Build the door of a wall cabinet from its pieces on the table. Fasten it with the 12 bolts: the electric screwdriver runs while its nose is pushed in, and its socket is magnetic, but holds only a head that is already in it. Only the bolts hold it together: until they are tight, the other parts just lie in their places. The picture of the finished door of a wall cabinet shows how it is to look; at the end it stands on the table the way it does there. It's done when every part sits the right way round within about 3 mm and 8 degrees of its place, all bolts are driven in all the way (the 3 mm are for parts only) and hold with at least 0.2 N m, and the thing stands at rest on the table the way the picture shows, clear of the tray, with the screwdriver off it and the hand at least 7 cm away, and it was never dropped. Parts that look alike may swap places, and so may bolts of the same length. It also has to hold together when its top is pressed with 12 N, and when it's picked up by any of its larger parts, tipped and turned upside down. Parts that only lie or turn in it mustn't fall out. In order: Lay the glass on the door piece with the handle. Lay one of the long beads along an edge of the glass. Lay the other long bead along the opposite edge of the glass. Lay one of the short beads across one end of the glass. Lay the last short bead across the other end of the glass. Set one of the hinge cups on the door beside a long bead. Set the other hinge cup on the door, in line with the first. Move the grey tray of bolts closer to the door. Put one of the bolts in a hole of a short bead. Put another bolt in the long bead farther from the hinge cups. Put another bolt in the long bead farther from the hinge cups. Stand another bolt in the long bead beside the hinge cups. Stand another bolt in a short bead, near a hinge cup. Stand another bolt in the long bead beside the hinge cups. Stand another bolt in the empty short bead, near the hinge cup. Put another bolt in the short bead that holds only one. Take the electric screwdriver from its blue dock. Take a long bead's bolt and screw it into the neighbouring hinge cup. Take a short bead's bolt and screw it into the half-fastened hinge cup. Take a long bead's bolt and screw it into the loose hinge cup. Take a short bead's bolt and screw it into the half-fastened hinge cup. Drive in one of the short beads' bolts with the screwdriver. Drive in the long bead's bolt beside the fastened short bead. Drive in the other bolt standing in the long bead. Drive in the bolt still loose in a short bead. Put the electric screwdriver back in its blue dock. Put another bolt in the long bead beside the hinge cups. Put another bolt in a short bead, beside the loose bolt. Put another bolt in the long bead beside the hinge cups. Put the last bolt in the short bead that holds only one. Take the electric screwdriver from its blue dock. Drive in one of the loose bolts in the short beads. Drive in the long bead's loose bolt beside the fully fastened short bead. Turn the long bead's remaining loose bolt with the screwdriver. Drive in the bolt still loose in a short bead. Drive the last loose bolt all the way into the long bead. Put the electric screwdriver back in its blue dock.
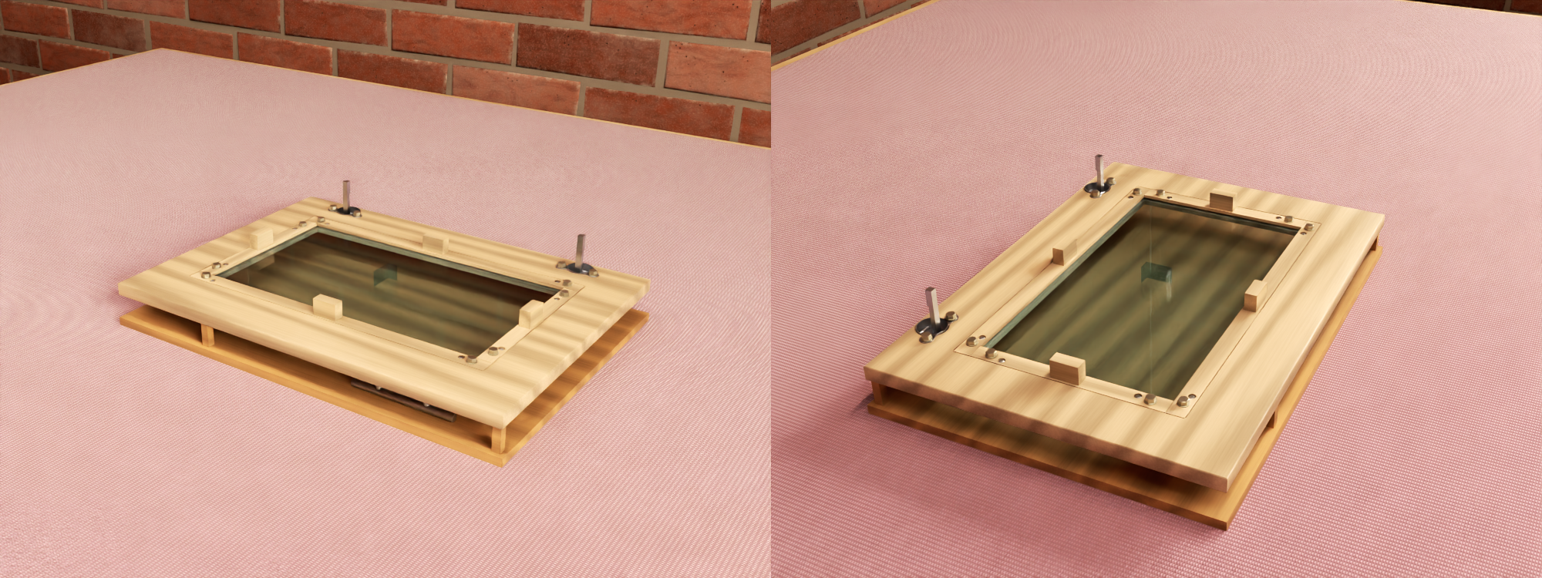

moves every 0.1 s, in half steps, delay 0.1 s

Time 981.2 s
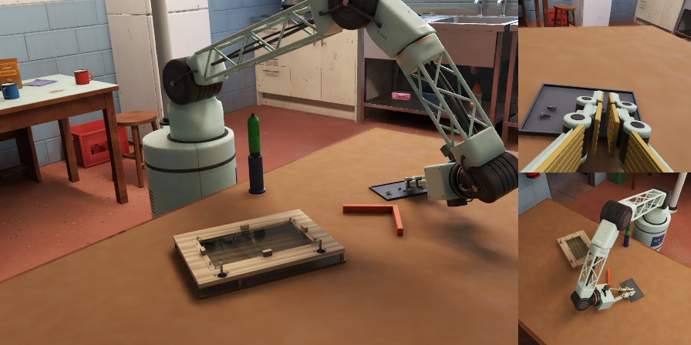C520 R598636582479538590597499523006e557516562

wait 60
R500492500
R498482499498500501500
R485470492493502506500
R471466486489506512500
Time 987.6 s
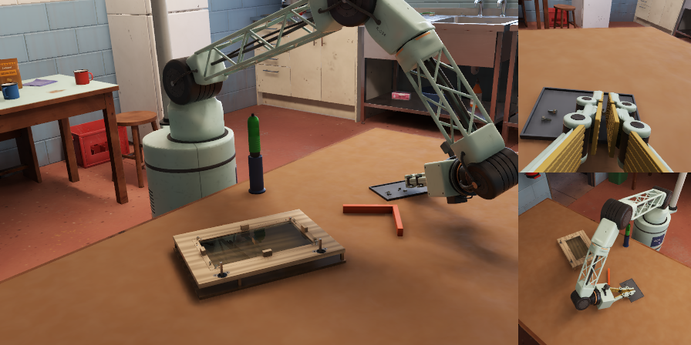C520 R597633582479540589597501523006e556512563

R455470476484510517500
R447480470481512522500
R442486467480512525500
R438488466478514525500
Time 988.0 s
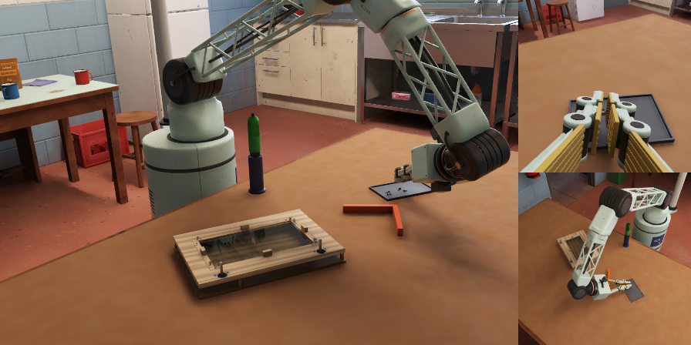C520 R587628577480546586598516514006e549503562

R434486467476514526500
R432486468476514526500
R435484469478514523500
R435484469478516523500
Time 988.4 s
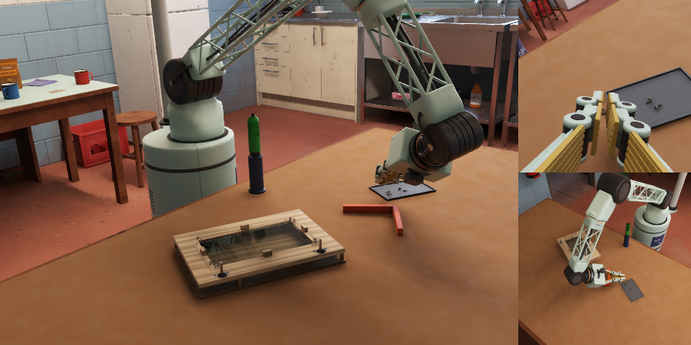C520 R573626570482556581594534498006e539491561

R434486467478516523500
R436486467478516523500
R435486465478518523500
R434486465478518523500
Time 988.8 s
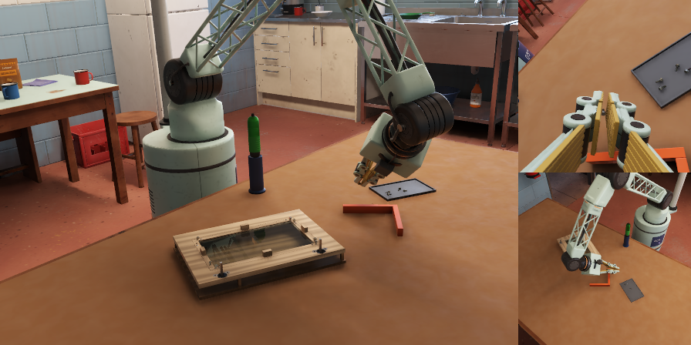C520 R557622562483566574584549476006e525477562

R434488465477520521500
R436490467477520521500
R434492465477520521500
R437494464477522521500
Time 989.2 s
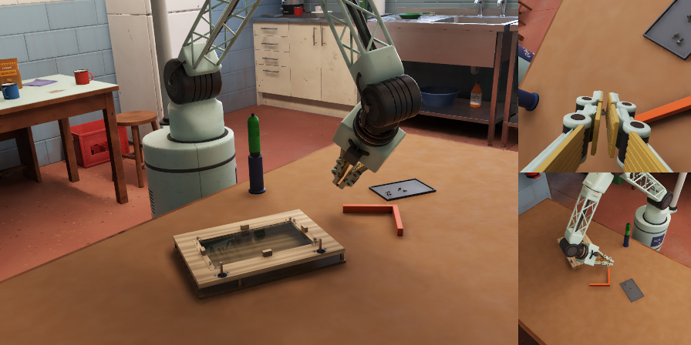C520 R544620556485573567572554457006e517469563

R437492464478522519500
R437492464478522519500
R439492462478524519500
R442490465478524517500
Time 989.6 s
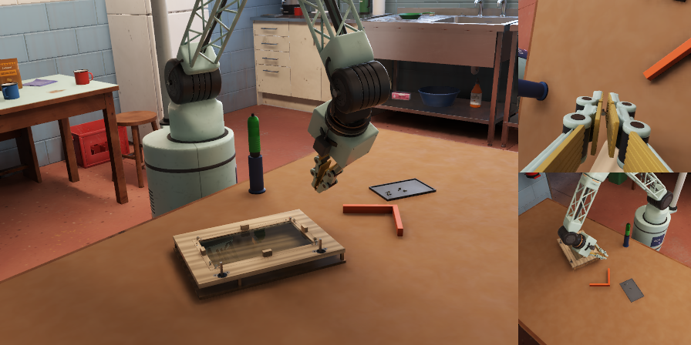C520 R530618548486580558555555437006e506461565

R437490464480524516500
R434490465480526516500
R435494463479526514500
R437496469479526514500
